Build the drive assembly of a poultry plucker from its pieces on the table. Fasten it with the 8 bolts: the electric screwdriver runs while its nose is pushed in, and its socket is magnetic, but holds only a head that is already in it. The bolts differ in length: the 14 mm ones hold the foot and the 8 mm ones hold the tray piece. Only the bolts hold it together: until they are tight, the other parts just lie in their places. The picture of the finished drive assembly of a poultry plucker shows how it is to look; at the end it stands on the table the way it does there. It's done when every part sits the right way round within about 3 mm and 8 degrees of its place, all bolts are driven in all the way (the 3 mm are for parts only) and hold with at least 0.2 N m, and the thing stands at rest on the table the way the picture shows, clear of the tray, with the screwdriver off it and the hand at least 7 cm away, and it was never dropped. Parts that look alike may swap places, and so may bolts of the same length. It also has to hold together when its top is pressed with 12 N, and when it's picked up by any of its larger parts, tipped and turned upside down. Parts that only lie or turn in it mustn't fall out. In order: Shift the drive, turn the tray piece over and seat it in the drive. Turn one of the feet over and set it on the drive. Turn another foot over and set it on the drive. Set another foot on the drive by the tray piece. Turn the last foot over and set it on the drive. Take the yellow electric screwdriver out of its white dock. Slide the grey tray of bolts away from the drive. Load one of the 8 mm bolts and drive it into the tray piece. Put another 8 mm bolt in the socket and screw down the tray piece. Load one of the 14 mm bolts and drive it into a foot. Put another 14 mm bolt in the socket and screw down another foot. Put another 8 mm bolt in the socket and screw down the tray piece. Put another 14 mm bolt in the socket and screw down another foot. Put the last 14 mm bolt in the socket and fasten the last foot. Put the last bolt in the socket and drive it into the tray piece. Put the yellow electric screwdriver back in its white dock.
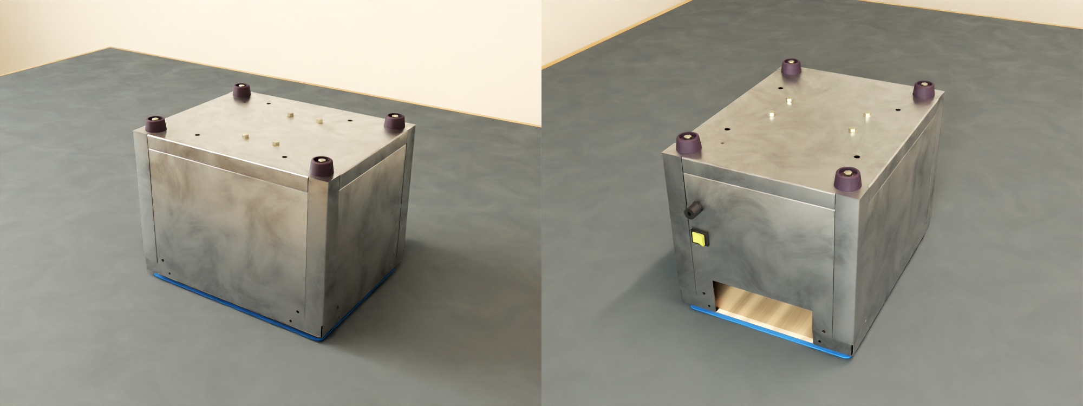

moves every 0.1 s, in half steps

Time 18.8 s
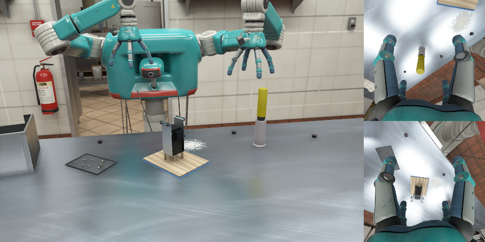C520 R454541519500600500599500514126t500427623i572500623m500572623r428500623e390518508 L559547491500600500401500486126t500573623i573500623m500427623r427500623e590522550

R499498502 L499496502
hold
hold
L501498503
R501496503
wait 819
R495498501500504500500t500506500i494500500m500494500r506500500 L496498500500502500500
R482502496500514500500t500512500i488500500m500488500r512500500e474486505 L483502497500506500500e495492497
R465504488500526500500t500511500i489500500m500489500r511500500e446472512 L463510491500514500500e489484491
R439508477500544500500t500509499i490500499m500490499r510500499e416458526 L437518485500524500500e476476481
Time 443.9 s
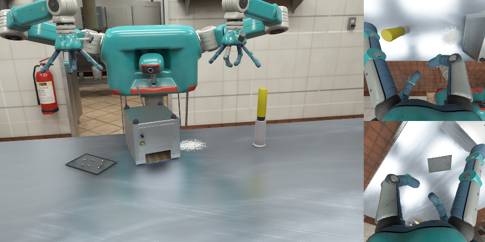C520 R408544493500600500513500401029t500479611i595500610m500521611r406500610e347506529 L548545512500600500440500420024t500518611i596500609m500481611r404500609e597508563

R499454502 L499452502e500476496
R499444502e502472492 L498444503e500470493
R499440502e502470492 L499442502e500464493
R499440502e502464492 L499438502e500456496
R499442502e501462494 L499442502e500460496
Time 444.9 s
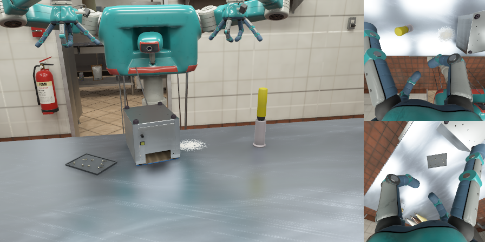C520 R408524493500600500513500401029t500479611i595500610m500521611r406500610e348494526 L548525512500600500440500420024t500518611i596500609m500481611r404500609e596494560

hold
L499494502
hold
hold
hold
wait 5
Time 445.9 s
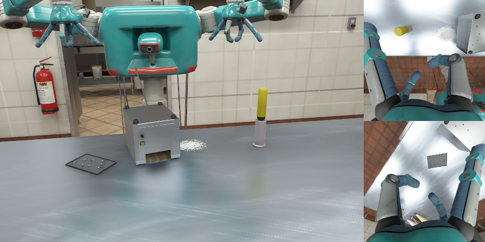C520 R408524493500600500513500401029t500479611i595500610m500521611r406500610e348495526 L547524512500600500440500420024t500518611i596500609m500481611r404500609e596494560

B499500502
R504496500 L503496507 B498500507
R513494498500496500500 L511494513499496502500 B495500516
R522496495500494500500 L518496520499494502500 B492500524
R529496494500494500500 L521496527500494500500 B490501531
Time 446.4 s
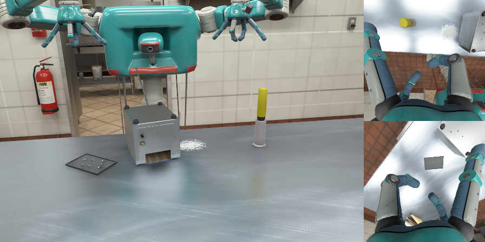C520 R416524492500600500521500402029t500479611i595500610m500521611r406500610e353495522 L553524522499600500446499416024t500518611i596500609m500481611r404500609e599494570

R530496493500494500500 L522496525500494500500 B488502539
R531498491500492500500 L523498524500492500500 B485503547
R535498493498492499500 L524498526500492500500 B483503555
R537496497498492499500 L525496532500492500500 B481504565
R540496499500492500500 L526496535500492500500 B480506574
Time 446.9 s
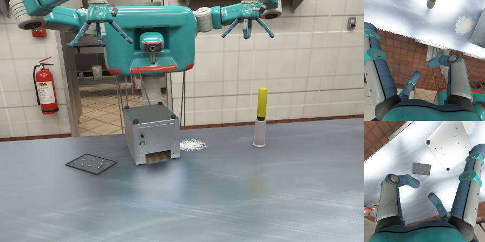C520 R436524493501600500539500408029t500479611i595500610m500521611r406500610e371496511 L566524548500600499463499407024t500518611i596500609m500481611r404500609e602493606

R542496500500492500500 L525496536500492500500 B478507584
R545498499500492500500 L525496539500492500500 B476507594
R544496506498492499500 L522496541500492500500 B475509601
R539496510498492499500 L516496538500492500500 B475511605
R530496509500494500500 L513498529e494484536 B475513607
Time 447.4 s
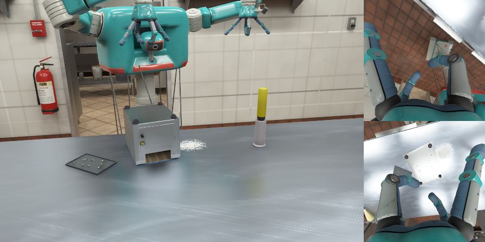C520 R471524504501600500566500425029t500479611i595500610m500521611r406500610e403496504 L576524598500600499495499400024t500518611i596500609m500481611r404500609e592491665

R522498506500496500500 L511498521500496500500 B475514610
R516496508 L506496518 B476516612
R513498510500498500500 L504496516500498500500 B476518612
R511498509 L505496510 B476520613
R505498508 L504496509 B475521612
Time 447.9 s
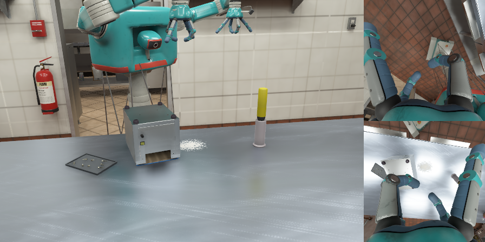C520 R500524527500600501587500451029t500479611i595500610m500521611r406500610e436495505 L569524650500600499527499404024t500518611i596500609m500481611r404500609e559488719

R501496505 L501496505 B475523609
R497496505 L502496501 B476526606
R497498501500502500500 L508498498502502501500 B477527604
R497498501 L508498498 B478529602
R494498499500502500500 L505498496500502500500 B479530597
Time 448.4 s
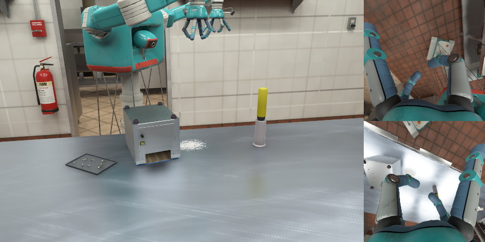C520 R517524555500600500598500478029t500479611i595500610m500521611r406500610e461495513 L548524692500600499554500416024t500518611i596500609m500481611r404500609e520488753

R489496495500504500500 L504496493501504498500 B480533590
R488498493500504500500 L510498487500504500500 B481534585
R487498490500504500500 L511498486500504500500 B482536581
R488498488500506500500 L511496486500506500500 B484537574
R487496487500506500500 L512496484500506500500 B486539566
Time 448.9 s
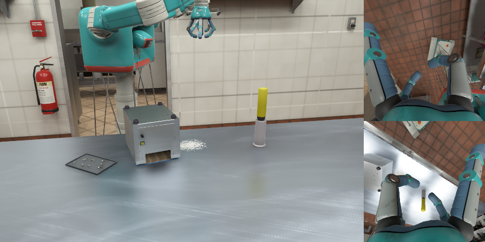C520 R521524571500600500600500492029t500479611i595500610m500521611r406500610e476495519 L531524711500600499565499424024t500518611i596500609m500481611r404500609e492490767

R486496484500506500500 L516498482500506500500 B488540560
R485498482500506500500 L517498480500506500500 B490541552
R482498480500508500500 L517498480500506500500 B492543541
R479498473500510500500 L522498471500508500500 B495544524
R475498461500512500500 L529496459500512500500 B496545508
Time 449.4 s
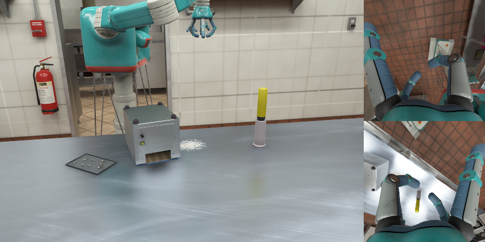C520 R523524577500600500600500498029t500479611i595500610m500521611r406500610e485496521 L526524718500600499570500429024t500518611i596500609m500481611r404500609e480492770

R470498453500512500500 L539496451501514498500 B497546488
R462496447500514500500 L537496443501516498500 B496546477
R462494455500514500500 L526496450500514500500 B495546470
R470496468500510500500 L514496462500510500500 B494544473
L505496484 B494542477
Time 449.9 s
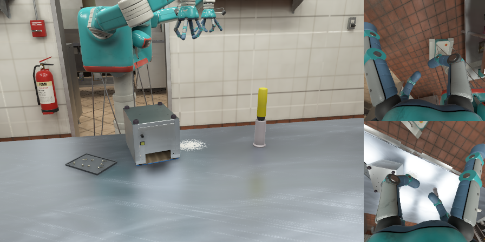C520 R507524557501600500597499476029t500479611i595500610m500521611r406500610e464495507 L539524694500600500552500415024t500518611i596500609m500481611r404500609e502494754

R494496494 L501500491 B495541464
R482496480500504500500 L503498476500504500500 B495540454
R474498470500508500500 L505496461500506500500 B495538448
R475498473500508500500 L505496461500506500500 B495535444
R478496482 L502496471500506500500 B495533440
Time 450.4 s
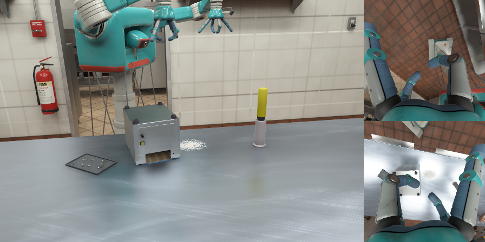C520 R485524541500600500589500455029t500479611i595500610m500521611r406500610e430495501 L547524667499600500533500406024t500518611i596500609m500481611r404500609e525495732

R480496483500504500500 L500496474 B495531435
R479498480 L496496472500504500500 B495528433
R480498483500504500500 L492496474498504499500 B496526431
R481496489 L494498480498504499500 B497523427
R480496490500504500500 L492498479 B498520422
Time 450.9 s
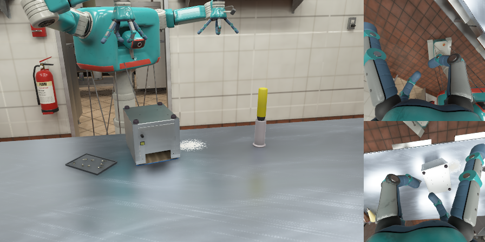C520 R449524528500600500572500431029t500479611i595500610m500521611r406500610e384494506 L546524630499600499503499400024t500518611i596500609m500481611r404500609e545495698

R478498486 L490498475500504500500 B498518417
R473498486500504500500 L486496473 B499515414
R476496493 L485496482501502498500 B499512418
R490496494500500500500 L490496494 B500509420
R495498492 L492498498 B501506421
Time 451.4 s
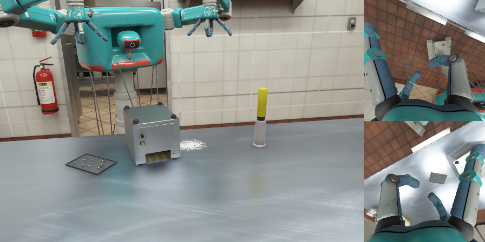C520 R404524526501600500544500410029t500479611i595500610m500521611r406500610e339494528 L530524588500600500468500405024t500518611i596500609m500481611r404500609e554495655

R495498492 L492498498 B501504421
R493496493 L492498498 B502502423
R496496495500498500500 L493496503500498500500 B503499429
R505498491500496500500 L500498507499496502500 B503497434
R508498491500496500500 L502498508499496502500 B503495438
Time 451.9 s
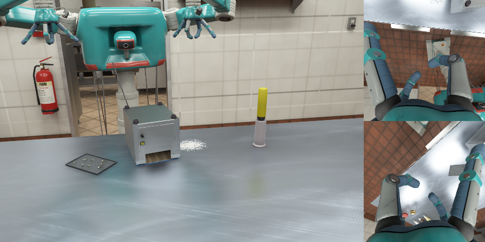C520 R374524533501600500520500402029t500479611i595500610m500521611r406500610e312494555 L512524563499600500446500416024t500518611i596500609m500481611r404500609e553495620

R509496494500496500500 L502496513500496500500 B502493445
R511496490500494500500 L505496515500494500500 B501490453
R515496488500494500500 L510498518500494500500 B501489460
R517498487500494500500 L513498517500494500500 B501487467
R520498486500494500500 L515498518500492500500 B500486475
